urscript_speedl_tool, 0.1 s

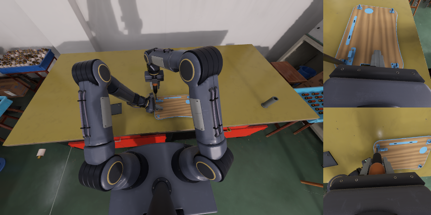R -43 555 491, 0 100 -2, 100 0 9, 34. L -3 693 405, 77 63 7, 9 0 -100, 0. Base. Camera 719, 0 86 51, 100 0 0

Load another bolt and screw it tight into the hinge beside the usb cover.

speedl(in_tool([0.000, 0.005, 0.005, 0.00, 0.00, 0.00]), a=5) # right
rq_move(199) # right
speedl(in_tool([0.000, 0.000, 0.000, 0.00, 0.00, 0.00]), a=5) # left
rq_move(255) # left
set_base([0.000, 0.000, 0.00])
